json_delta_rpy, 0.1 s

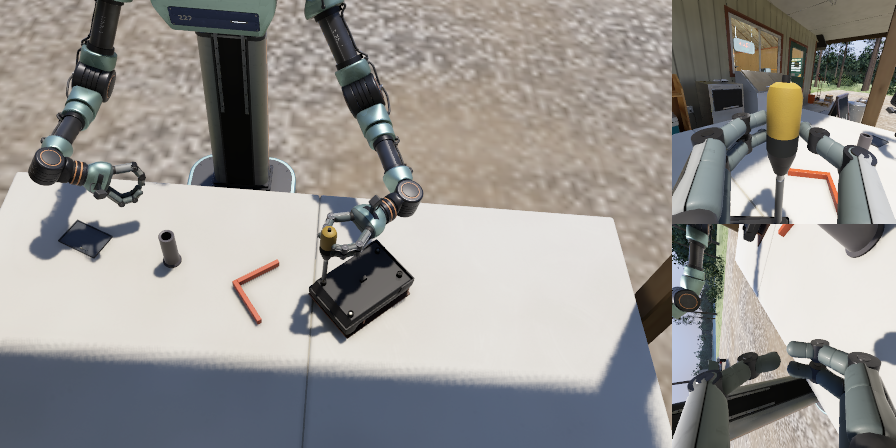R 470 -155 877, -22 84 -50, 41 -39 -82, 6, tips 0 -12 130, 12 11 130, -12 10 131. L 686 329 1006, 64 -77 6, -77 -64 1, 30, tips 0 23 144, 12 -24 146, -12 -24 146. Base. Camera 1479 285 2164, -59 4 -81, -3 100 7

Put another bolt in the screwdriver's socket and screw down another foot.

{"right": {"grip": 0.05}, "left": {"position": {"x": -0.5, "y": -0.2, "z": -1.3}, "grip": 0.12}}
